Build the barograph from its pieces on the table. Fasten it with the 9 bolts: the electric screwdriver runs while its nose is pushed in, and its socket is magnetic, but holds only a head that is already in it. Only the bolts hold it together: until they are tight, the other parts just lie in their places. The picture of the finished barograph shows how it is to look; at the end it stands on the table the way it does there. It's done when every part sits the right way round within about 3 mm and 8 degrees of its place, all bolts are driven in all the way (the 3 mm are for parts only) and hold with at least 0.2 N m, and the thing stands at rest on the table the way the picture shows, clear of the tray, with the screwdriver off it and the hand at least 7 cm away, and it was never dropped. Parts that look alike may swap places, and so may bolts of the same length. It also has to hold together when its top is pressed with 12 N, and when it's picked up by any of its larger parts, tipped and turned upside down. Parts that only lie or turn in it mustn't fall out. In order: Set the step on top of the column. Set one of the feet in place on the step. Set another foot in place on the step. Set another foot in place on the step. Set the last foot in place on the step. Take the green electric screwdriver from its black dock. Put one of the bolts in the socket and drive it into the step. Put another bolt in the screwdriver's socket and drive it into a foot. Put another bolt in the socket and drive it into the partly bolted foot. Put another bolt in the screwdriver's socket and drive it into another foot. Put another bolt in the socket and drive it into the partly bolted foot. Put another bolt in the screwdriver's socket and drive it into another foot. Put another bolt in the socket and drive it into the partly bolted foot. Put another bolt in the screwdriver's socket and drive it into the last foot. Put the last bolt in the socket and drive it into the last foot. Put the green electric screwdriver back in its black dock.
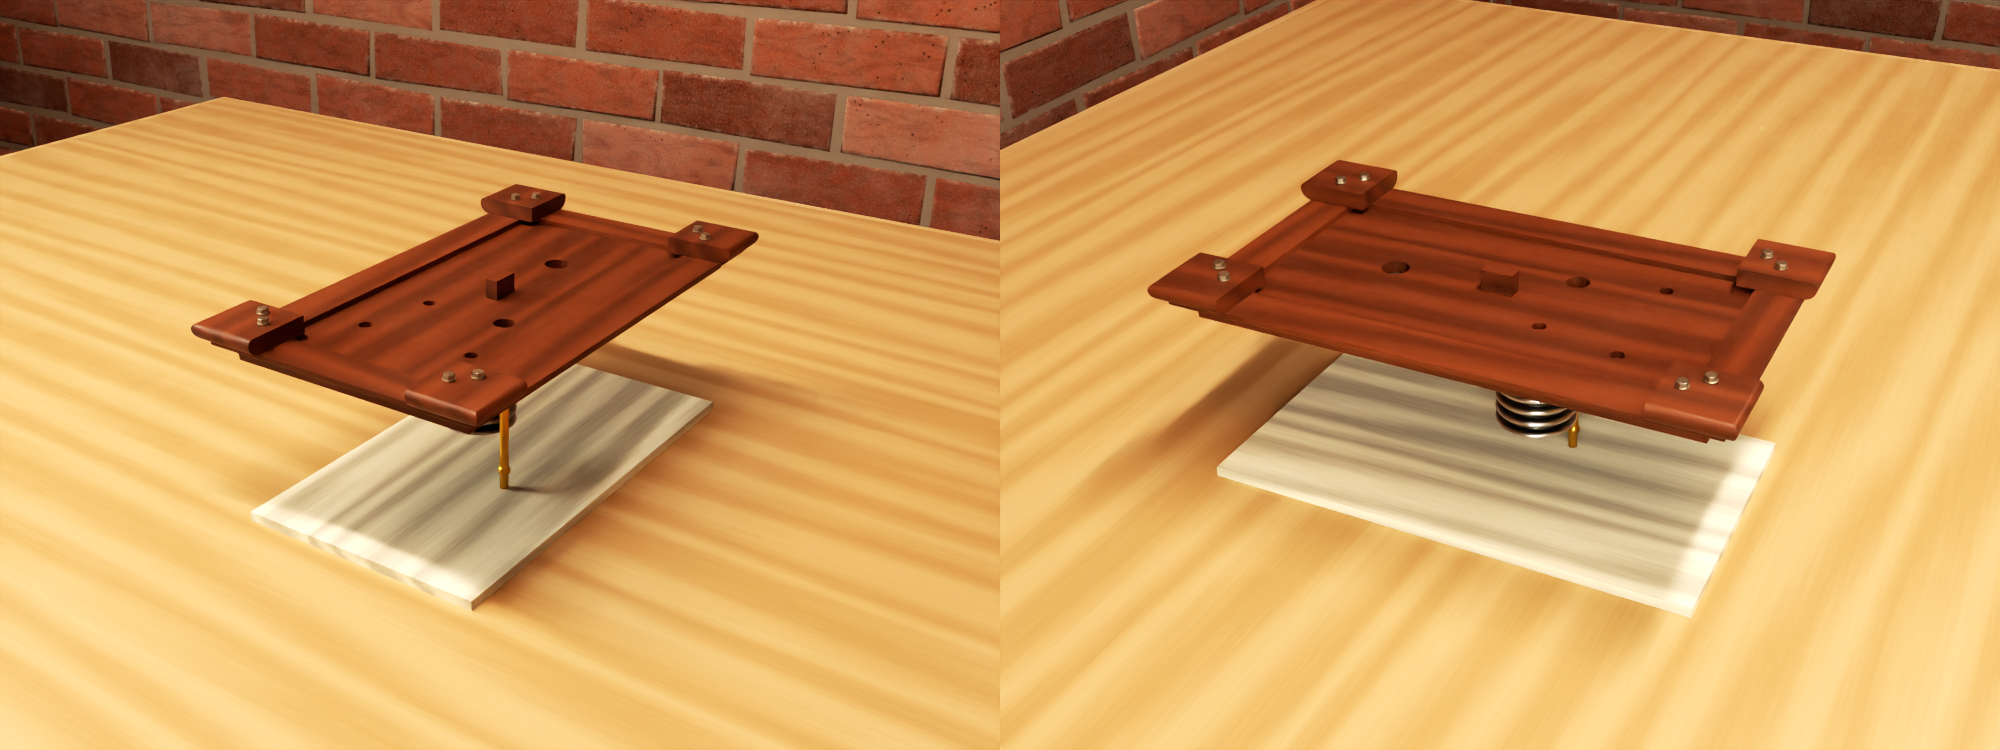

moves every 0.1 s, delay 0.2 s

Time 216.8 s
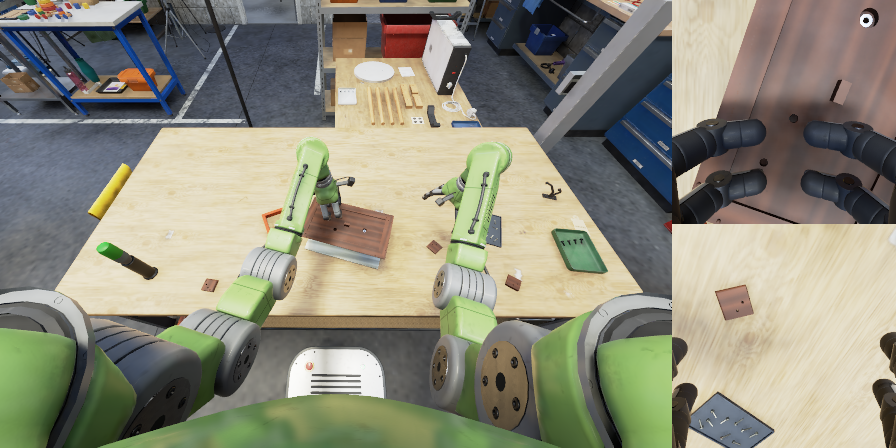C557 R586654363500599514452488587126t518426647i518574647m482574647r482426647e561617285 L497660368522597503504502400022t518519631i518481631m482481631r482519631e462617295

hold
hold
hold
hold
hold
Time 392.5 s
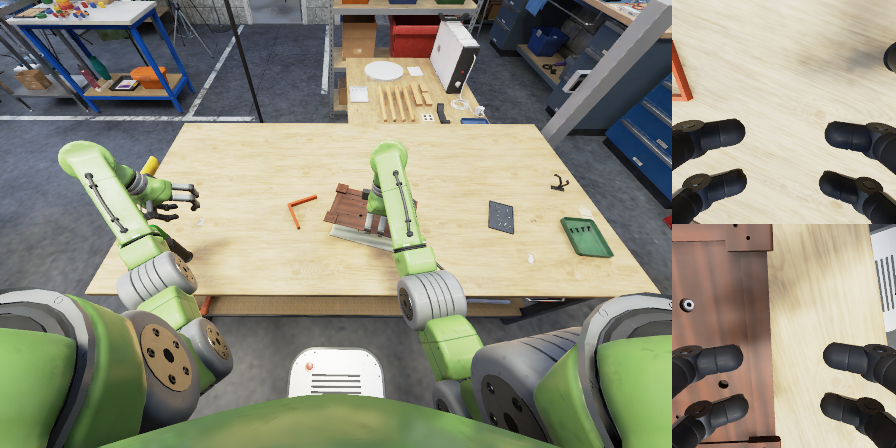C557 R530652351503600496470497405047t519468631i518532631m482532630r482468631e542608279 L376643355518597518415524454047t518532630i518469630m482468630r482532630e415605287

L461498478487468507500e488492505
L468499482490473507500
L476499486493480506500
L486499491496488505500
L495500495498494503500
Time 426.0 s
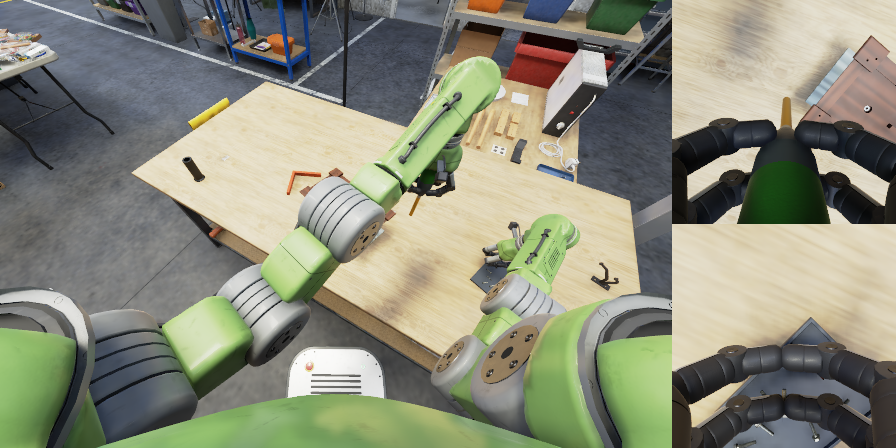C557 R633687335495598517600504507000t518494630i518505630m482507630r482493630e580609273 L553615350503600499405503532010t519513629i518488630m482490630r482512630e500570296

R474489502513463502500 L499505499
R473490503514464502500 L499501498
R473490503516464501500
R474489503517465500500
R473489503519465499500
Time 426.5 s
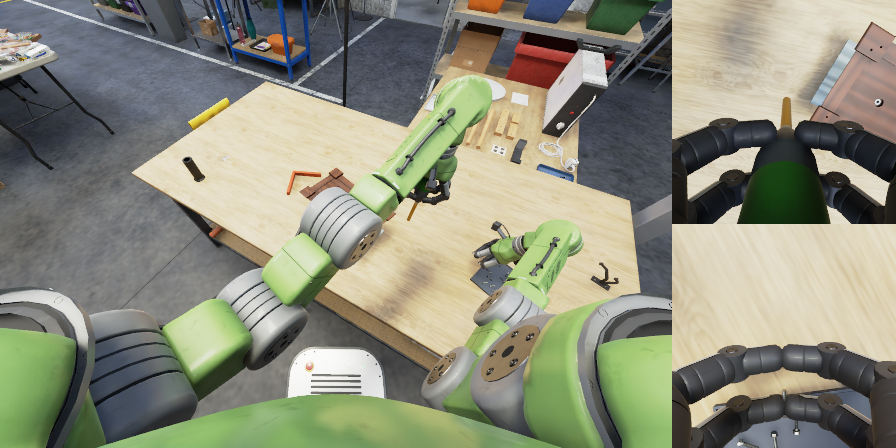C557 R619682338475592531572496569000t518494630i518505630m482507630r482493630e576611269 L554618350502600499407503536010t519513629i518488630m482490630r482512630e500573296

R473490502520466499500
R473490502522467498500
R473490502523468497500e495512494
R474490502524470495500
R474490503526471495500
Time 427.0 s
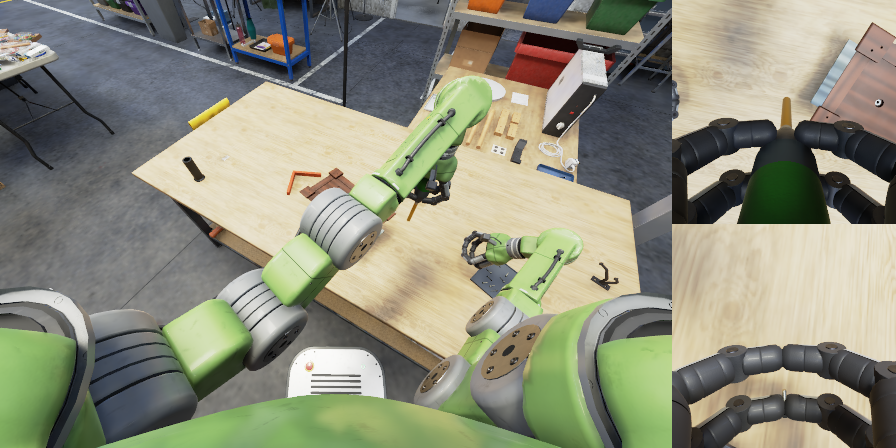C557 R605676340458581542523465591000t518494630i518505630m482507630r482493630e572615265 L554618350502600499407503536010t519513629i518488630m482490630r482512630e500573296

R473490503527472495500
R473491503528473494500
R473490503529475493500
R473490503530476492500
R473491503531478491500
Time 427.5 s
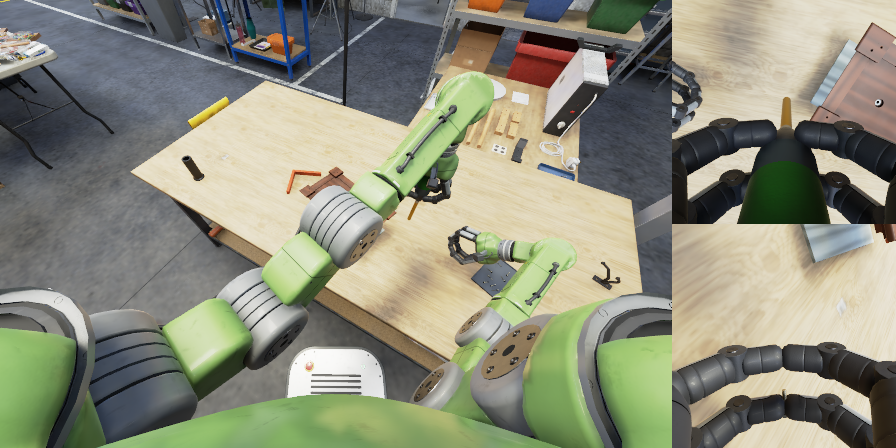C557 R591670343441563551473426561000t518494630i518505630m482507630r482493630e568620261 L554617350502600499407502536010t519513629i518488630m482490630r482512630e500572296

R474491503532479491500
R473491503533481491500
R473491503534483491500
R473491503534484490500
R473491504535486489500e494506498
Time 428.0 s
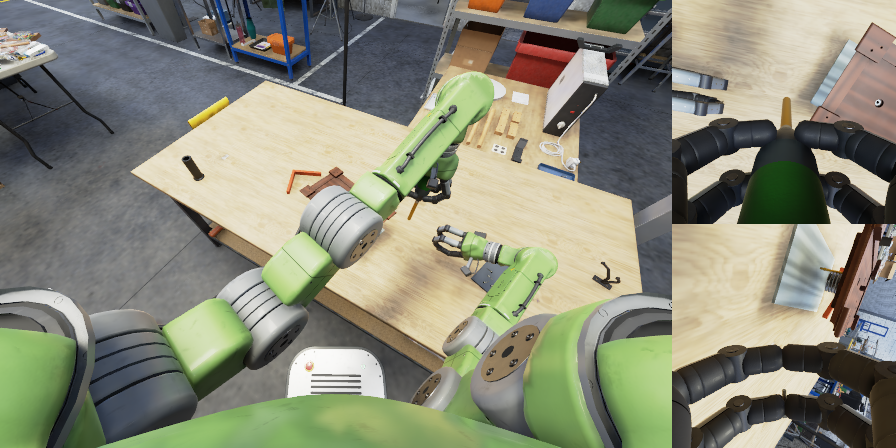C557 R574664346428539557445418487000t518494630i518505630m482507630r482493630e563626258 L554617350502600499407503536010t519513629i518488630m482490630r482512630e500572296

R473491504536488490500
R473491503536490490500
R474491502536492489500
R474491502536493490500
R477492502532495491500
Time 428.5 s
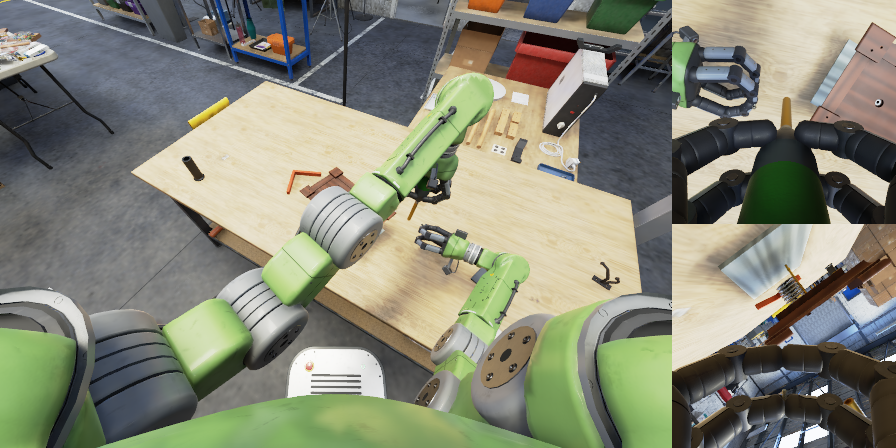C557 R561659348421518559440454434000t518494630i518505630m482507630r482493630e558631256 L554617350502600499407503536010t519513629i518488630m482490630r482512630e500573296

R482493502525498493500
R488495501517499495500
R493497499509499497500
R497498499504500499500
R498499499
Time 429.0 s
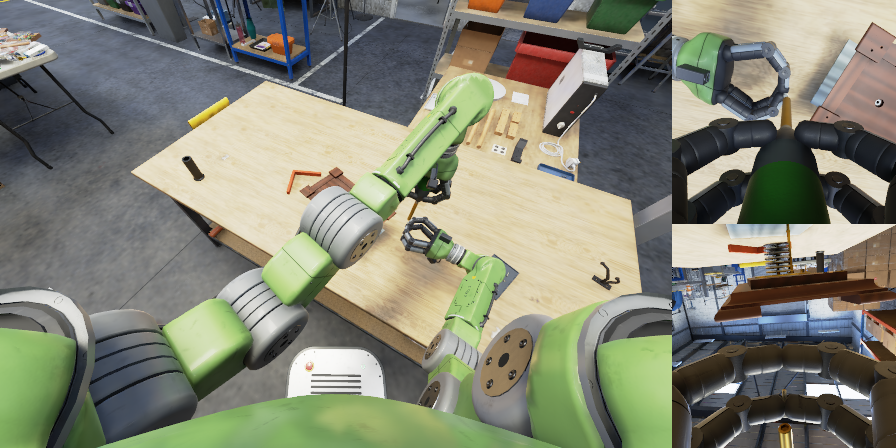C557 R551656349419501558442498419000t518494630i518505630m482507630r482493630e556634255 L554617350502600499407503536010t519513629i518488630m482490630r482512630e500573296

hold
hold
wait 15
L498498499500499500500
L498499499500497500500
L498500498500492500500
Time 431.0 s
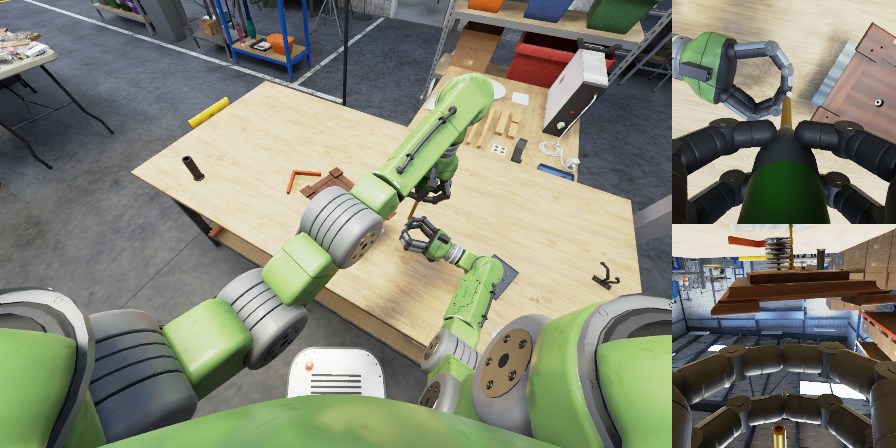C557 R551655349419500558442499419000t518494630i518505630m482507630r482493630e556634255 L554617350502600499407503535010t519513629i518488630m482490630r482512630e500573296

L497502497501485500500
L497502497501481500500e499506499
L497502497500482500500
L497501498500486500500
L498500499500492500500
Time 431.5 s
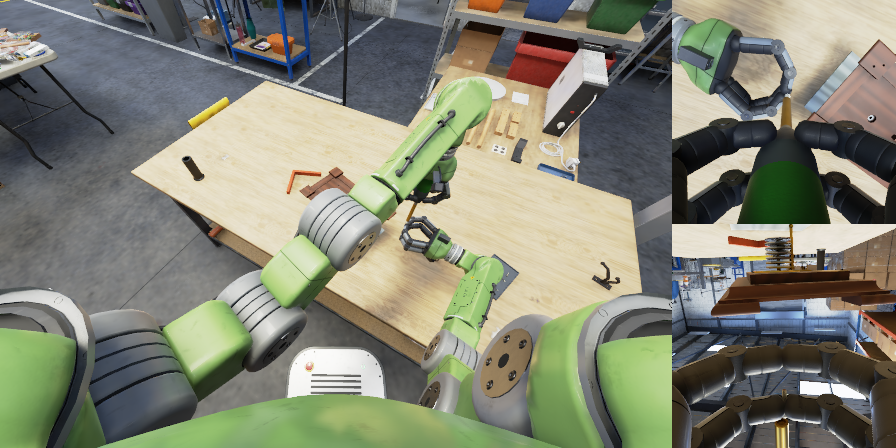C557 R551655349419501558442499419000t518494630i518505630m482507630r482493630e556634254 L553618349502600500401502512010t519513629i518488630m482490630r482512630e499573296

L498501499
hold
L498499498
hold
L498498497
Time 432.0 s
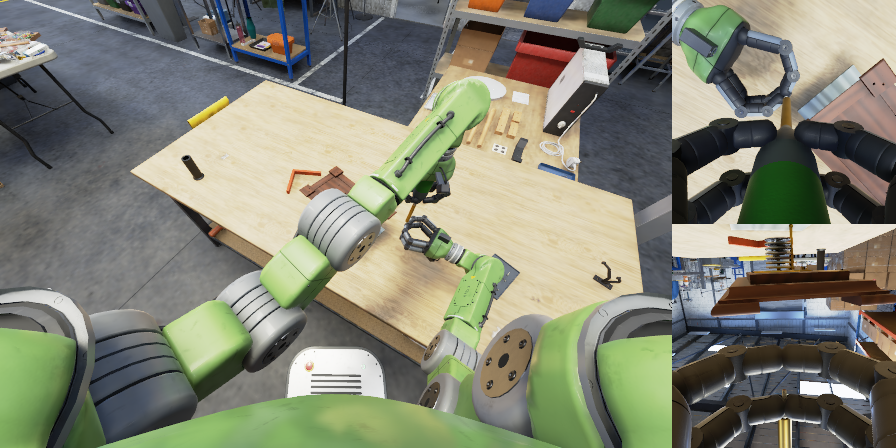C557 R551654349419500558442499419000t518494630i518505630m482507630r482493630e556634254 L553619349502600500400502502010t519513629i518488630m482490630r482512630e499573295

hold
L499499497
Rr500506497 L500499498
hold
L500498499
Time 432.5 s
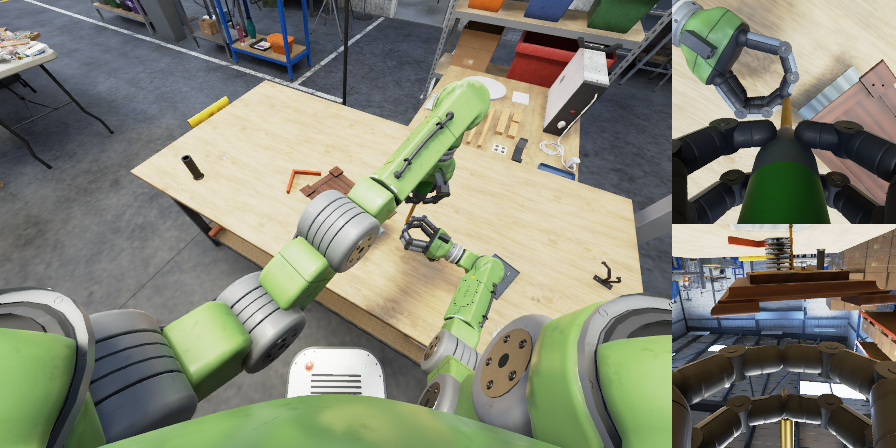C557 R551654349419501558442499419000t518494630i518505630m482507630r482493630e556634254 L553619349502600500400502502010t519513629i518488630m482490630r482512630e499573295

L500499500
L499499500
L497498500
hold
L497498499
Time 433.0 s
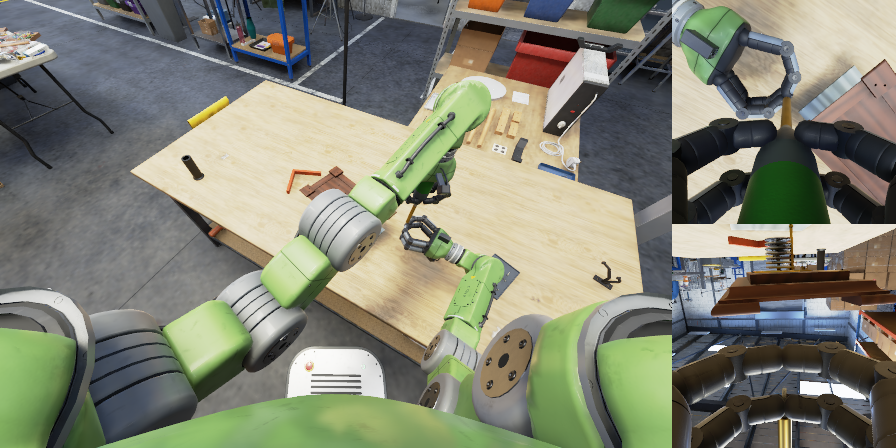C557 R551654350419500558442499419000t518494630i518505630m482507630r482493630e556634254 L553620349502600500400502502010t519513629i518488630m482490630r482512630e499573296

L497498498
L498498497
L499499497
L500499497
L500499498
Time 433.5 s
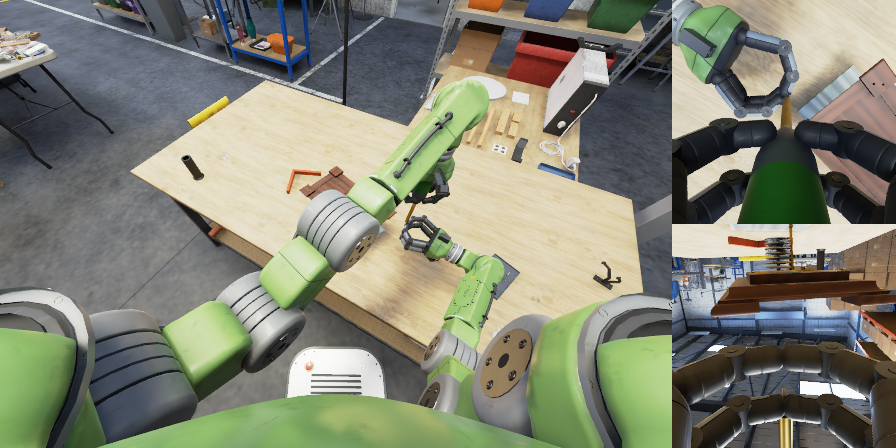C557 R551654349419501558442499419000t518494630i518505630m482507630r482493630e556634254 L552619349502600500400502502010t519513629i518488630m482490630r482512630e499574295

hold
L499499499
L498500499
hold
hold
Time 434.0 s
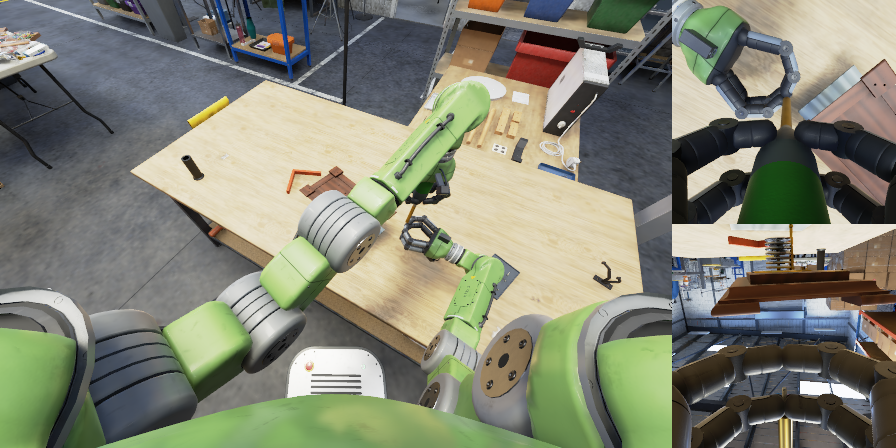C557 R551654349419500558442500419000t518494630i518505630m482507630r482493630e556634254 L553620349502600500400502502010t519513629i518488630m482490630r482512630e499574295

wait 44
Ri500495497m500494497
Rt500499499i500499498m500498498r500502498
Rt500495501i500505500m500504500r500496500
Rt500493501i500509501m500507501r500492501
Rt500494501m500508501
Rm500505501
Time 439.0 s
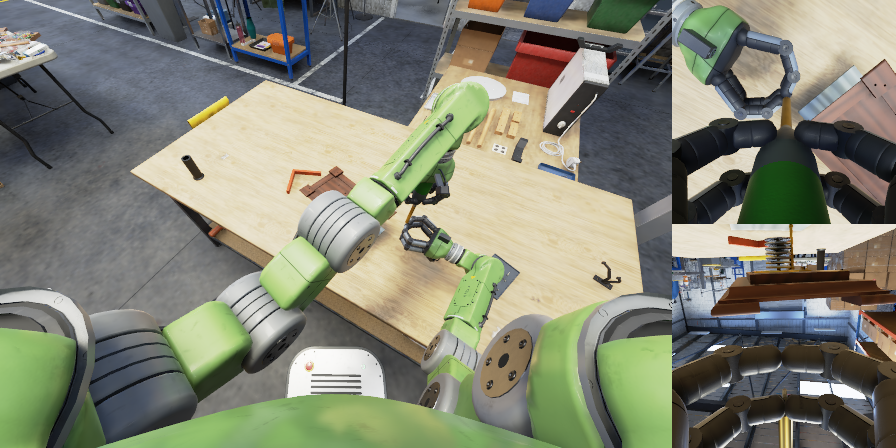C557 R551654350419500558442499419004t518489630i518509630m482510630r482490630e556634254 L553620349502600500400502502010t519513629i518488630m482490630r482512630e499574295

hold
hold
R500499498
R502499497
R505499495 L499497498
R511499491 L499493498
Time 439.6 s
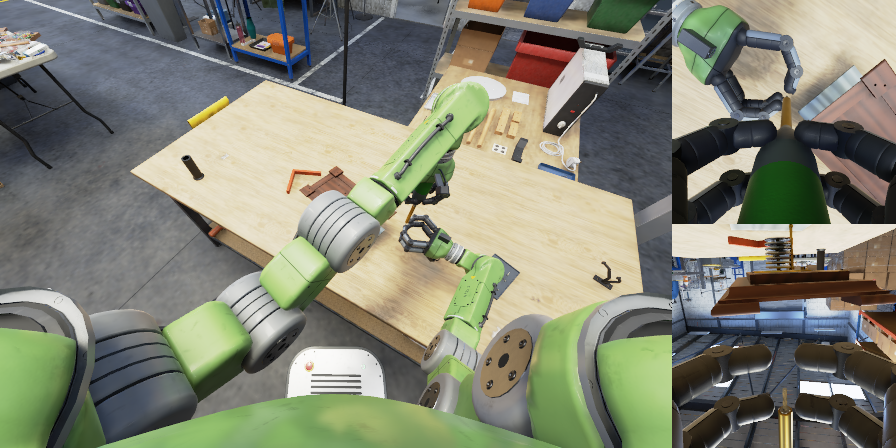C557 R552654349419500558442499419013t518485630i518514631m482514631r482485631e556634254 L553620349502600500400502502010t519513629i518488630m482490630r482512630e499574295

R517500487500500499500 L498490499e501498502
R520501488498500496500 L494490501
R523503491495499492500 L488492505
R529505493492499487500 L479496511
R536509493489500483500 L470502516
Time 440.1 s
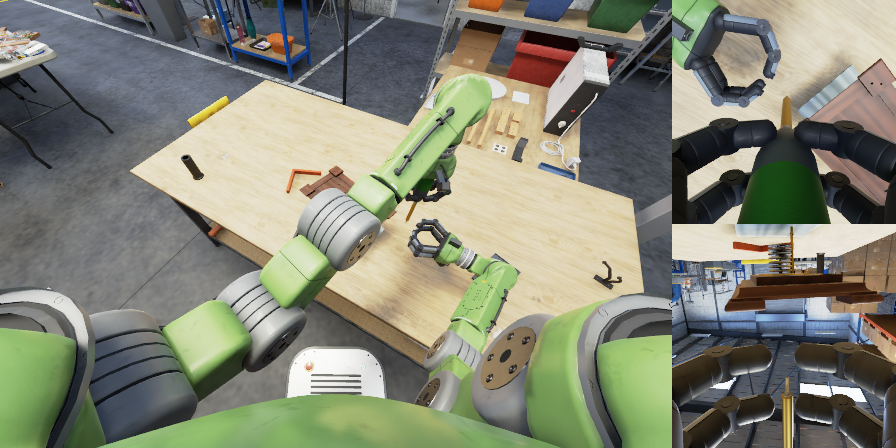C557 R560655345419505558442500419013t518485630i518514631m482514631r482485631e558633255 L551616350502600500400502502010t519513629i518488630m482490630r482512630e498572296

R543511493487500479500 L461505521
R547513492485500476500 L456505525
R549513492484500475500 L454505526
R549513492484499475500 L453505526500500500500
R549514492484499475500 L453506526
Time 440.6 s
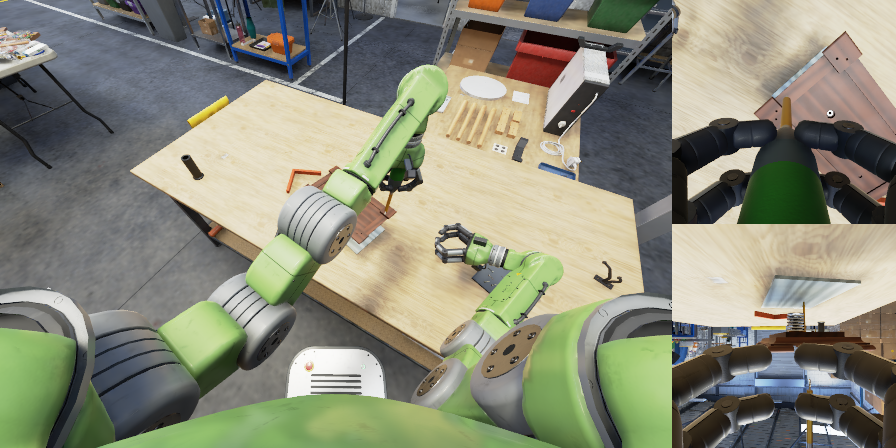C557 R583662340428546552442502418013t518485630i518514631m482514631r482485631e569628260 L533619361502600500400502502010t519513629i518488630m482490630r482512630e487576301

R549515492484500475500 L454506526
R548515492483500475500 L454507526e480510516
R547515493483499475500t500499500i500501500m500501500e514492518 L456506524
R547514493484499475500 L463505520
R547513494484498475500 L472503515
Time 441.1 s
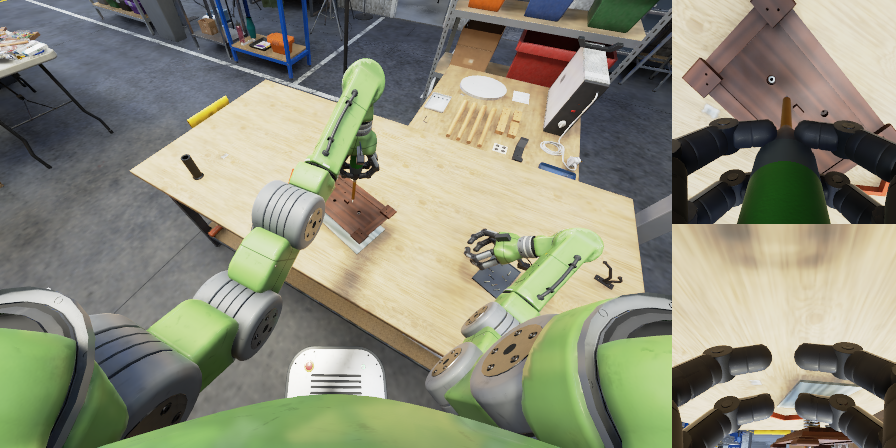C557 R614672335461588527445502417013t518485630i518515631m482515631r482485631e579622269 L505622378503600499400503502010t519513629i518488630m482490630r482512630e476579309

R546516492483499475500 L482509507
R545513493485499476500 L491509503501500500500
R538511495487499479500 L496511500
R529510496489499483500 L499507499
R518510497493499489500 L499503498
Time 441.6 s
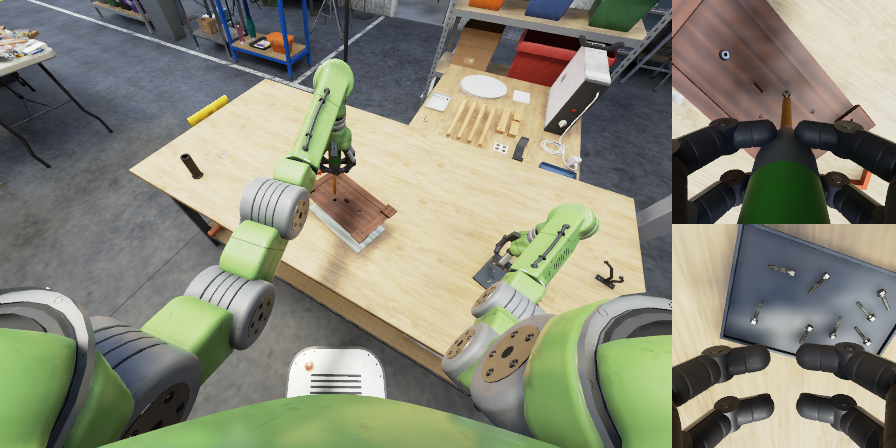C557 R640680331500600499447499415014t518485630i518515631m482515631r482485631e584620278 L497628383503600500400503502010t519513629i518488630m482490630r482512630e471583311

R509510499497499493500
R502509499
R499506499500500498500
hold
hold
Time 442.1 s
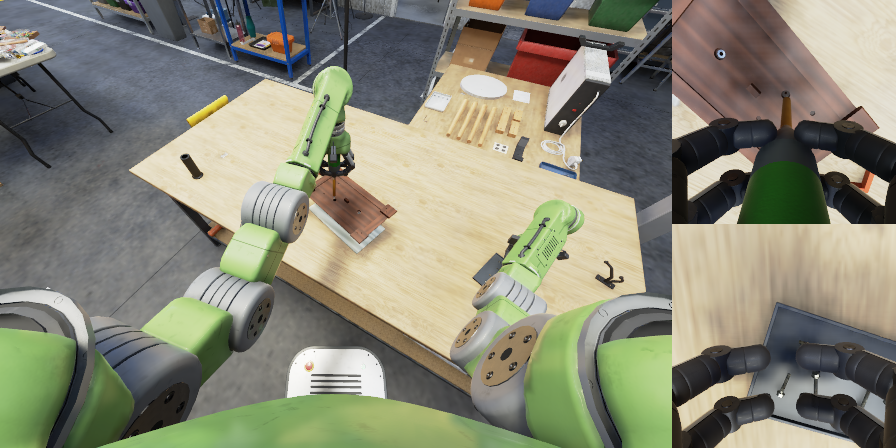C557 R647686330511599492448499415014t518485630i518515631m482515631r482485631e585621280 L497629383503600500400503502010t519513629i518488630m482490630r482512630e471584311

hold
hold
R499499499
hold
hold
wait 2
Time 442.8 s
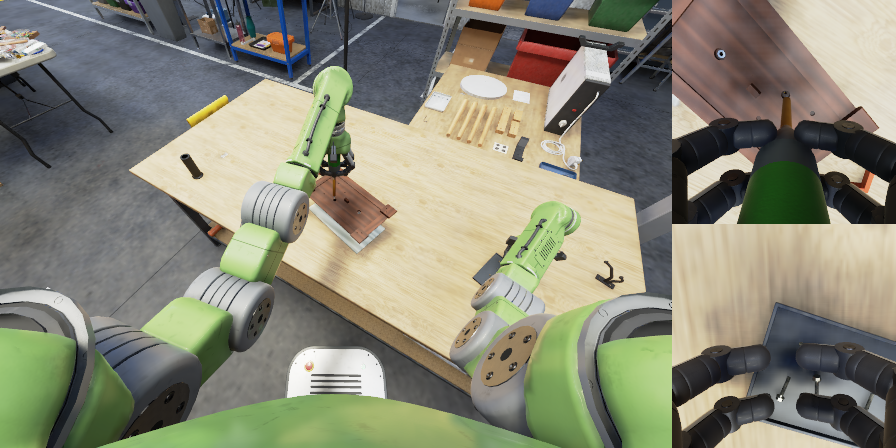C557 R647686330512599492448499415014t518485630i518515631m482515631r482485631e584621280 L497629383503600500400503502010t519513629i518488630m482490630r482512630e472584311

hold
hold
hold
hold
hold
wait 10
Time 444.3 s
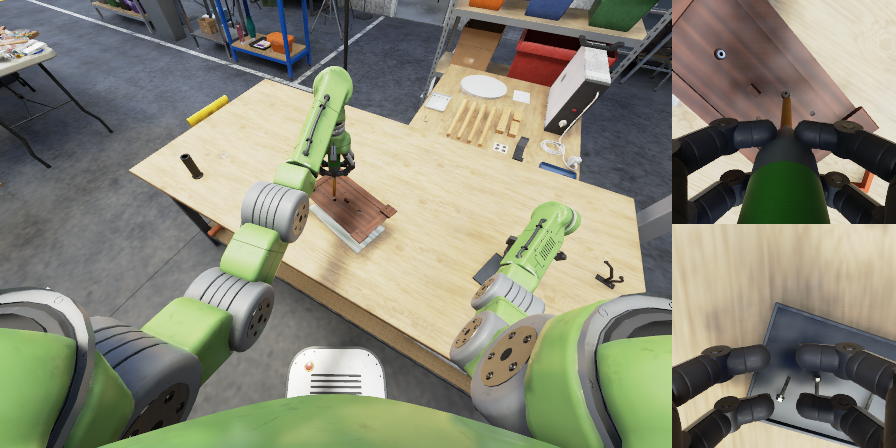C557 R647686330512599492448499415014t518485630i518515631m482515631r482485631e584621280 L497629383503600500400503502010t519513629i518488630m482490630r482512630e472584311

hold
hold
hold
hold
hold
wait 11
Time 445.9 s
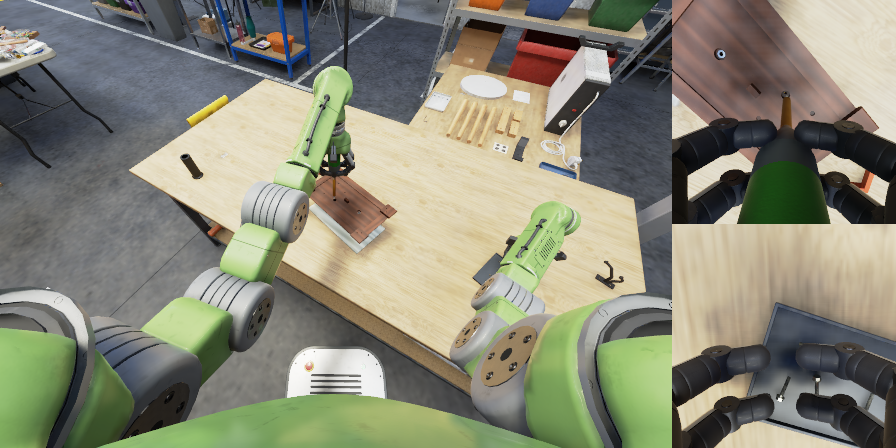C557 R647686330512599492448499415014t518485630i518515631m482515631r482485631e584621280 L497629383503600500400503502010t519513629i518488630m482490630r482512630e472584311

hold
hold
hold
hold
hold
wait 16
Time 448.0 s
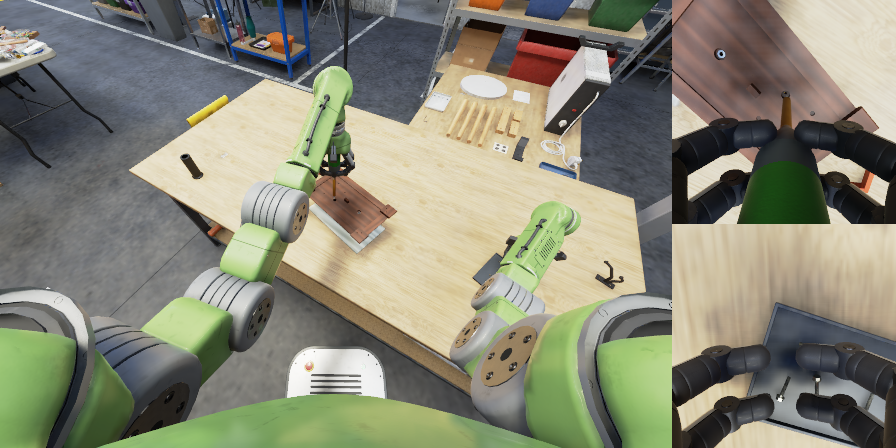C557 R647686330512599492448499415014t518485630i518515631m482515631r482485631e584621280 L497629383503600500400503502010t519513629i518488630m482490630r482512630e472584311

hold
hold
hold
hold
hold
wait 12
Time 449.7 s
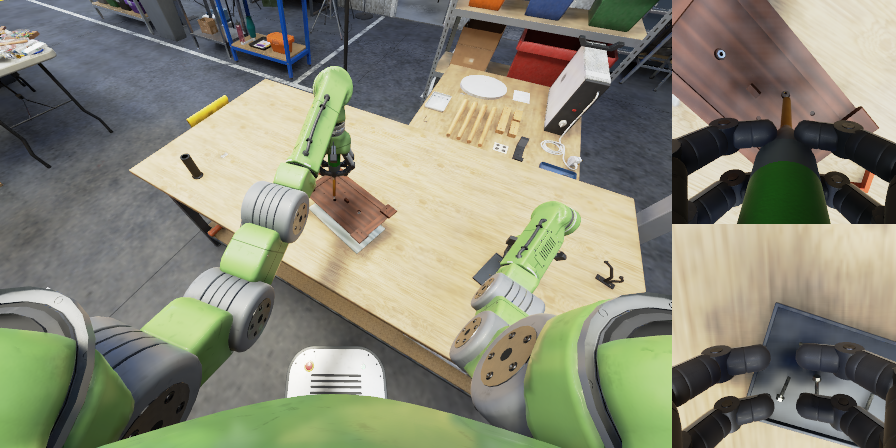C557 R647686330512599492448499415014t518485630i518515631m482515631r482485631e584621280 L497629383503600500400503502010t519513629i518488630m482490630r482512630e472584311

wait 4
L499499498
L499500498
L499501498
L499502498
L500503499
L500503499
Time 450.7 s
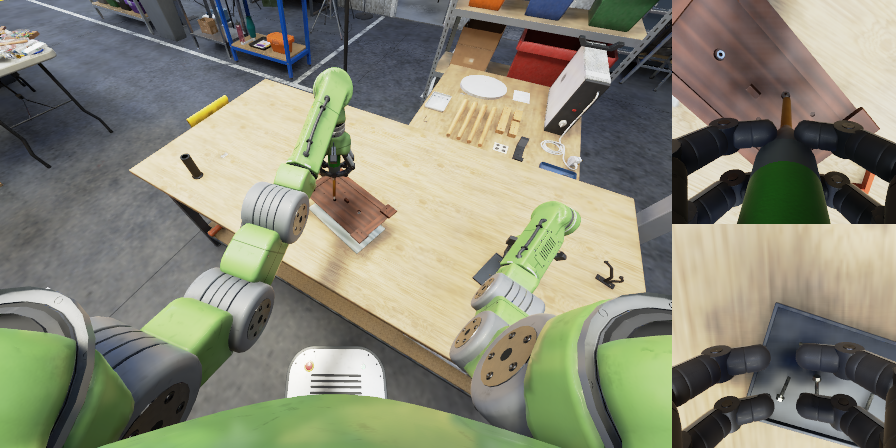C557 R647686330512599492448499415014t518485630i518515631m482515631r482485631e584621280 L497630383502600500400502502010t519513629i518488630m482490630r482512630e471584311

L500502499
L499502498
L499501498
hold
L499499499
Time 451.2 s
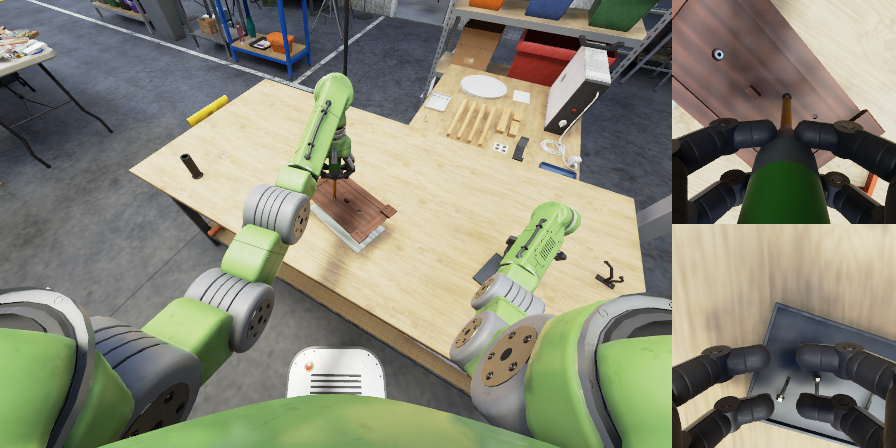C557 R647686330512599492448499415014t518485630i518515631m482515631r482485631e584621280 L497633383503600500400503502009t519513629i518488630m482490630r482512630e472586311

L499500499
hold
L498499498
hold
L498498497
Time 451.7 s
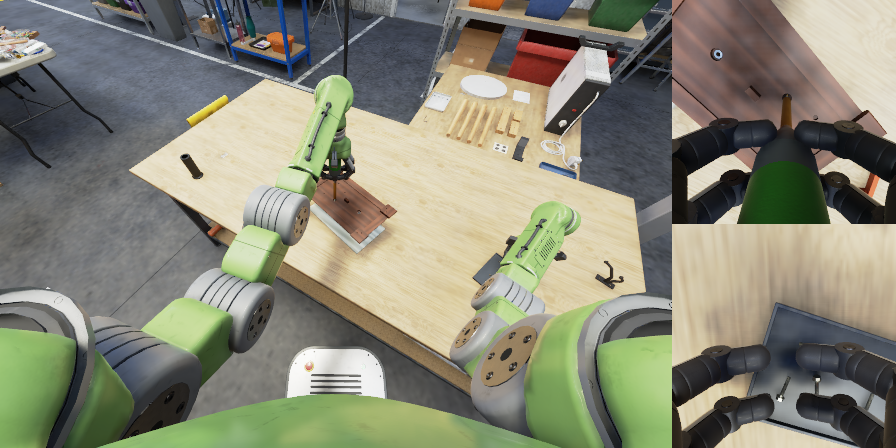C557 R646686330512599492448499415014t518485630i518515631m482515631r482485631e584621280 L497633383503600500400503502009t519513629i518488630m482490630r482512630e472586311

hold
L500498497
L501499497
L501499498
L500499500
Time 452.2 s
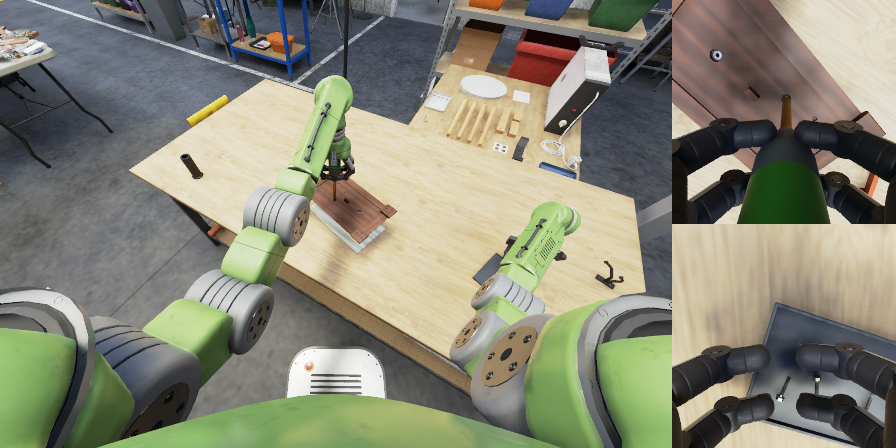C557 R647686330512599492448499415014t518485630i518515631m482515631r482485631e584621280 L498633383503600500400503502009t519513629i518488630m482490630r482512630e472587311

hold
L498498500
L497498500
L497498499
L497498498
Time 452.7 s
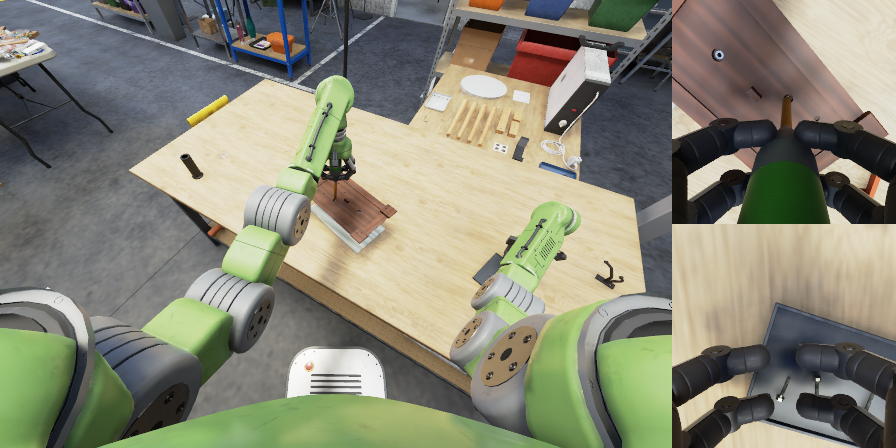C557 R646686330512599492448499415014t518485630i518515631m482515631r482485631e584621280 L498634384503600500400503502009t519513629i518488630m482490630r482512630e472586311

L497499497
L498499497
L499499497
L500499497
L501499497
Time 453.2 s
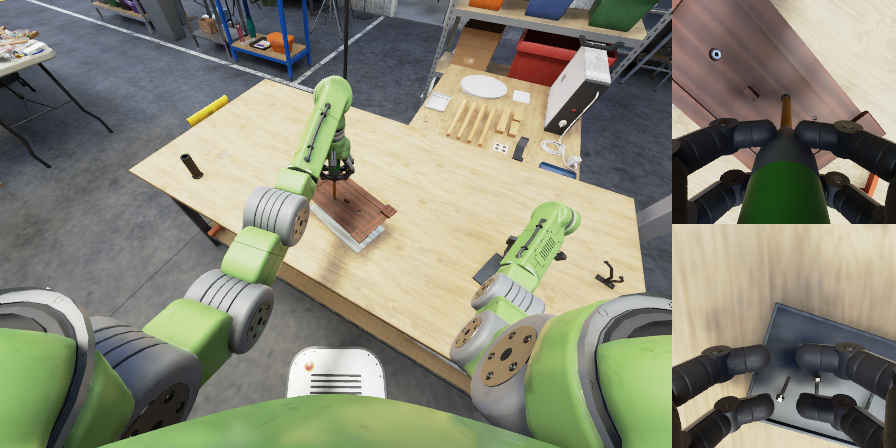C557 R647686330512599492448499415014t518485630i518515631m482515631r482485631e584621280 L497634383503600501400503502009t519513629i518488630m482490630r482512630e471587311

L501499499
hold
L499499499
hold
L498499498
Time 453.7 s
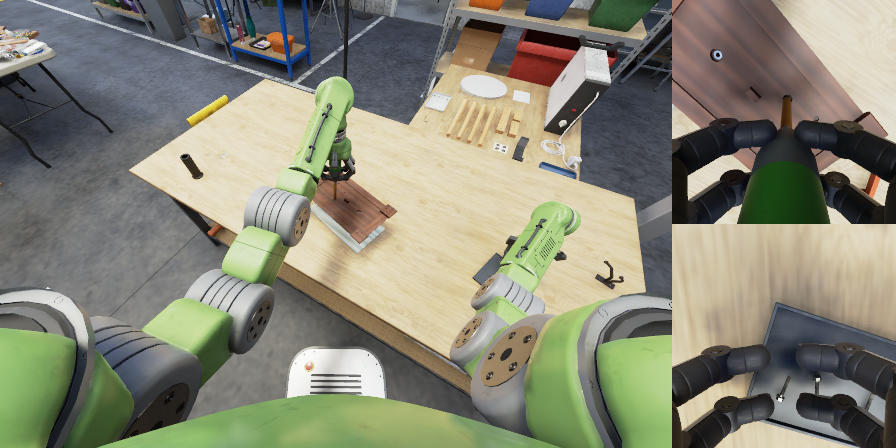C557 R647686330512599492448499415014t518485630i518515631m482515631r482485631e584621280 L498634383502600500400502502009t519513629i518488630m482490630r482512630e472587311

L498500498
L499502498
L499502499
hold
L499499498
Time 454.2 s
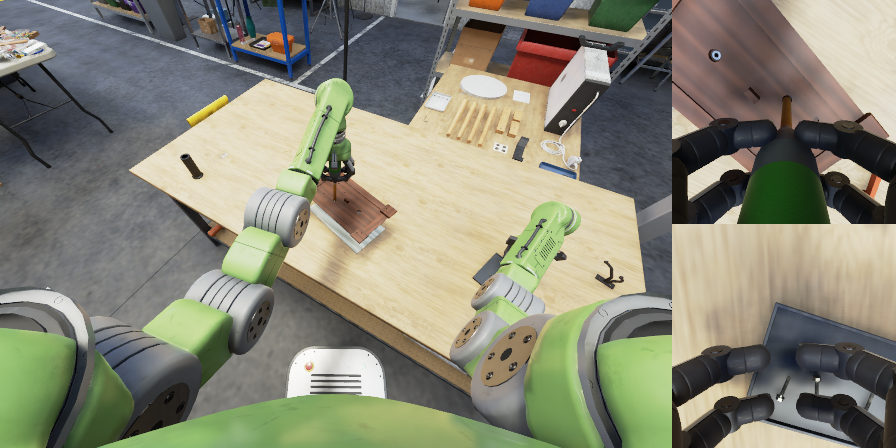C557 R647686330512599492448499415014t518485630i518515631m482515631r482485631e584621280 L498636383502600500400502502009t519513629i518488630m482490630r482512630e472587311

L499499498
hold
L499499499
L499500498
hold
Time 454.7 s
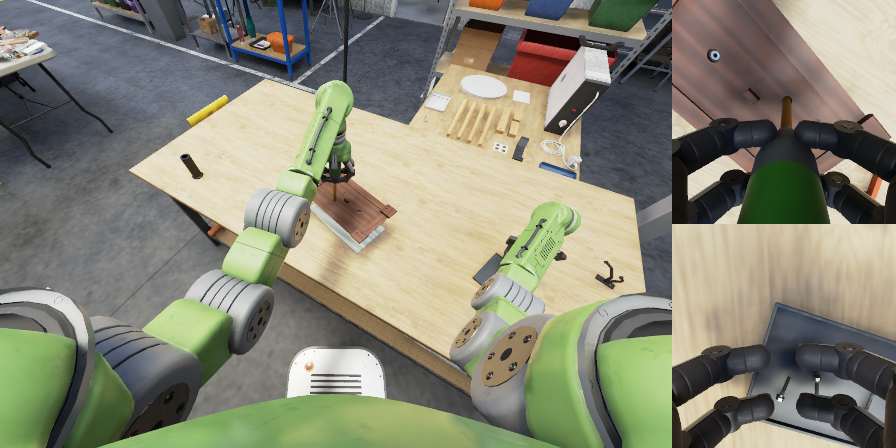C557 R647686330512599492448499415014t518485630i518515631m482515631r482485631e584621280 L498636383502600500400502502009t519513629i518488630m482490630r482512630e472588311

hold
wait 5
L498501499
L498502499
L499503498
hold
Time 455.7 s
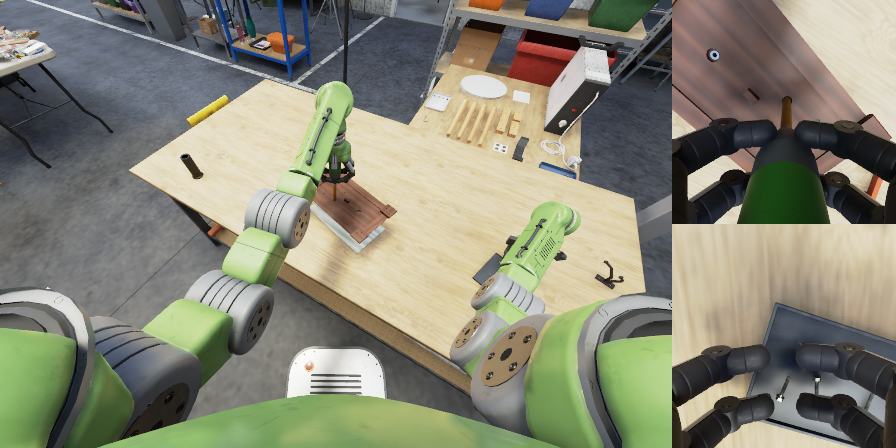C557 R647686330512599492448499415014t518485630i518515631m482515631r482485631e584621280 L498636384503600501400503502009t519513629i518488630m482490630r482512630e472588311

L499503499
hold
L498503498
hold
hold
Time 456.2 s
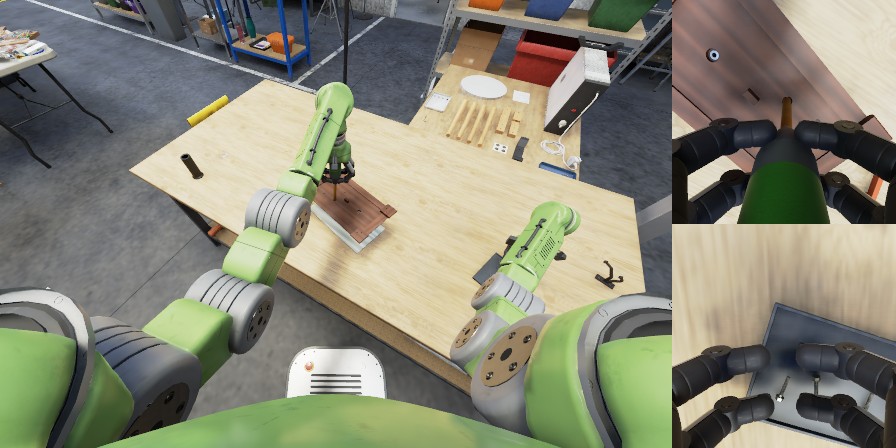C557 R647686330512599492448499415014t518485630i518515631m482515631r482485631e584621280 L498637384502600501400502502009t519513629i518488630m482490630r482512630e472588311

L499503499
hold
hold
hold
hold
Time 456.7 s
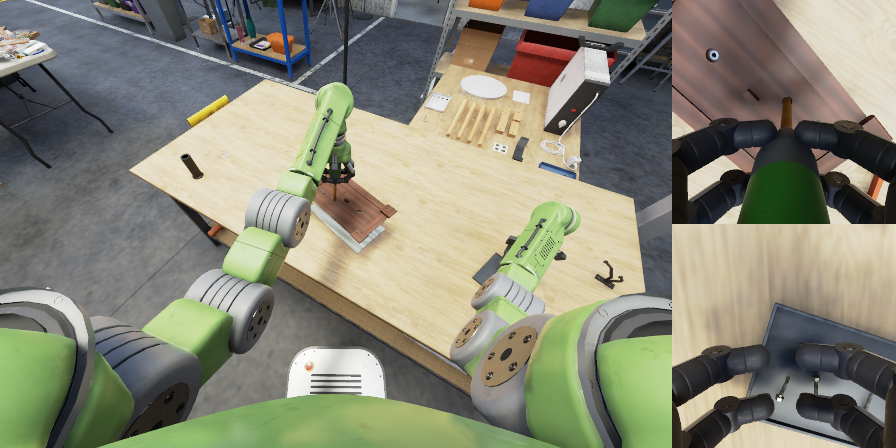C557 R647686330512599492448499415014t518485630i518515631m482515631r482485631e584621281 L498637384502600500400502502009t519513629i518488630m482490630r482512630e472588312

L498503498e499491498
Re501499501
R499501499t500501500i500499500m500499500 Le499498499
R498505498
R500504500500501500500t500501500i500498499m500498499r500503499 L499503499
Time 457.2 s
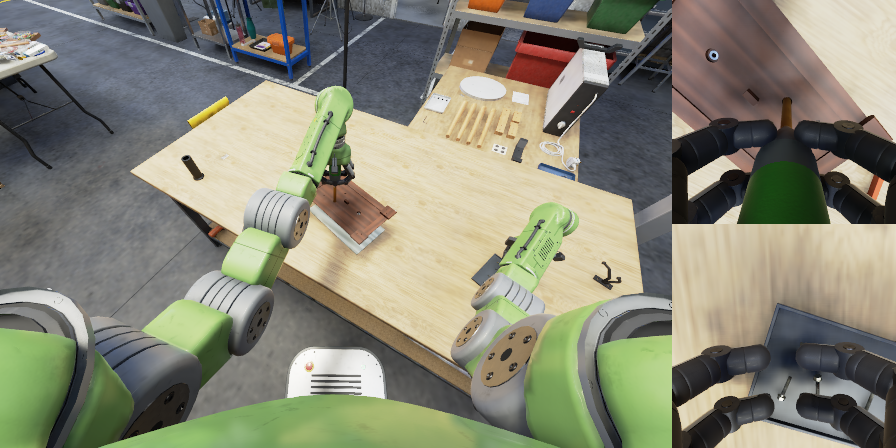C557 R646688330511599492448499415014t518485630i518515631m482515631r482485631e584622281 L498638384503600501400503502009t519513629i518488630m482490630r482512630e471587311

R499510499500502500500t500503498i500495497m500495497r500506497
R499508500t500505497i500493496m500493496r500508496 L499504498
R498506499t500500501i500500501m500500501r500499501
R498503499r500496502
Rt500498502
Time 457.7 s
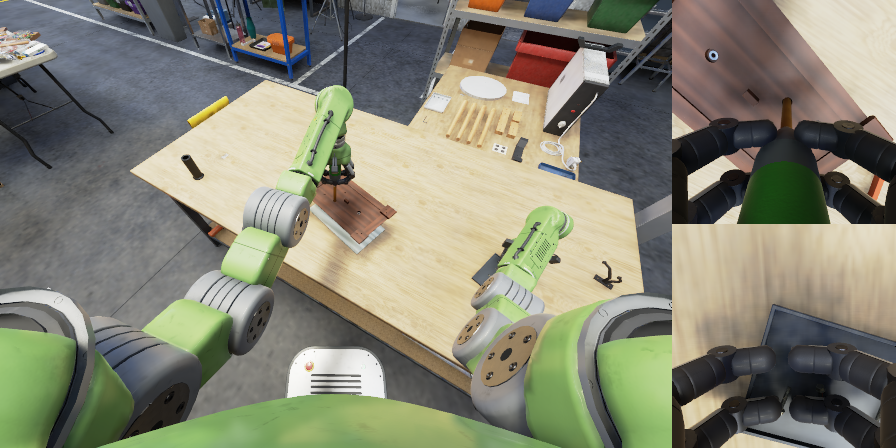C557 R646692330512599492446499416005t518489629i518510628m482510628r482491628e585622281 L498639384502600501400502502009t519513629i518488630m482490630r482512630e471587311

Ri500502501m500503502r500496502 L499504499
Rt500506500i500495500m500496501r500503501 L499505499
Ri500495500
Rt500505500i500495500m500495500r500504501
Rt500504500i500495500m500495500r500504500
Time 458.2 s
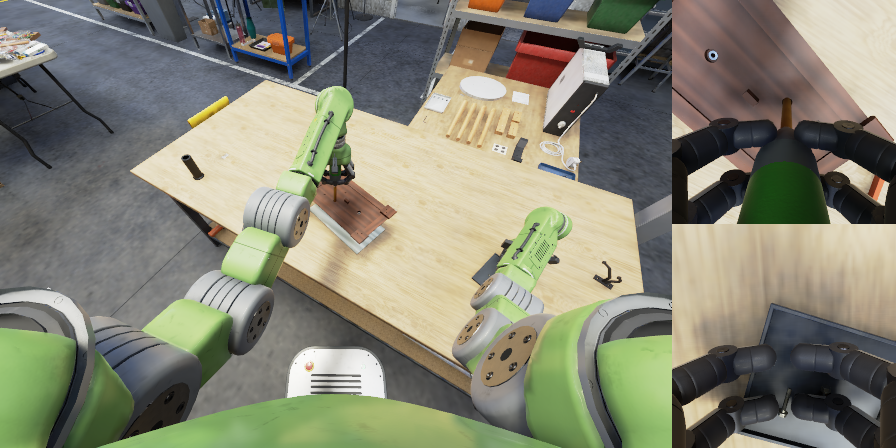C557 R647692330512599492446500416002t518491631i518510630m482510630r482490630e585622281 L498639384503600501400503502009t519513629i518488630m482490630r482512630e472587311

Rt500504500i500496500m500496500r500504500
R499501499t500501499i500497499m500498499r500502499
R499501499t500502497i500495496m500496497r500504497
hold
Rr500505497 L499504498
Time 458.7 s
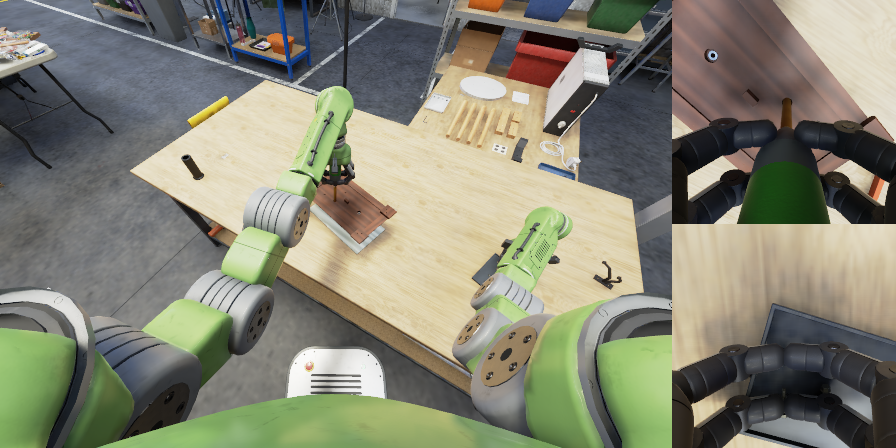C557 R647692330512599492446500416000t518494631i518506631m482507630r482493630e585622281 L498639384503600500400503502009t519513629i518488630m482490630r482512630e472587311

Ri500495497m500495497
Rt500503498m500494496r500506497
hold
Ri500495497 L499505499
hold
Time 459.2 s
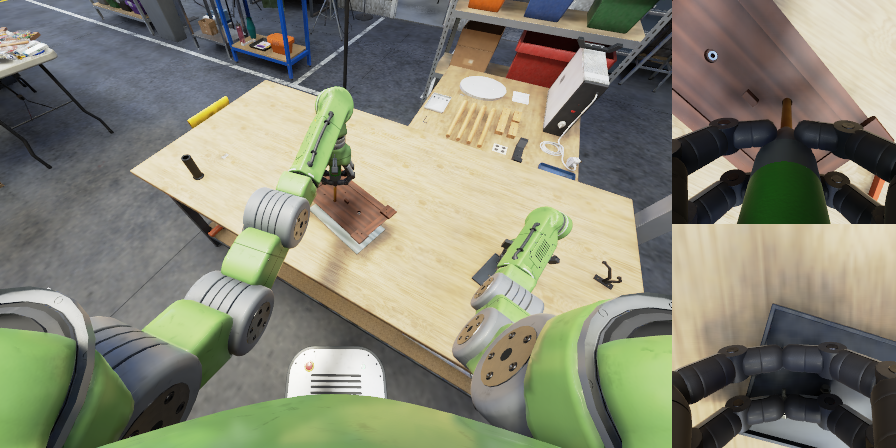C557 R647692330512599492446500416000t518494630i518506630m482507630r482493630e585622281 L498639384502600501400502502009t519513629i518488630m482490630r482512630e472587311

hold
hold
hold
L498503498
hold
